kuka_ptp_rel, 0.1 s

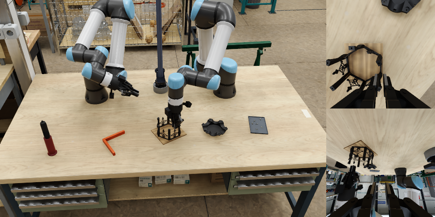R joints -18 -33 144 86 37 58, 317 -159 206, 0 84 -54, -100 -1 -1, 20. L joints 27 17 107 123 89 -35, 487 49 109, -1 0 -100, 88 47 -1, 11. Camera 1720 -78 1168, -79 4 -61, 6 100 -1

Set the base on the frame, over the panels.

L: PTP_REL {A1 0.05, A2 -0.32, A3 -0.42, A4 -0.84, A5 -0.10, A6 0.04}
